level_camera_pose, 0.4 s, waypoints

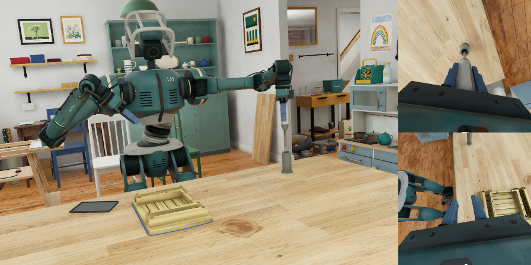R -256 153 1327, 66 71 26, 44 -8 -90, 32. L 345 206 1488, 1 100 -1, 33 1 95, 30. Base. Camera 447, -1 16 99, 100 8 0
R436538582566571526544492410032 L586552622501600499533501595030 B500500500

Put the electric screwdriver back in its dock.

R436539582566571526544492410032 L586553622501600499533501595001
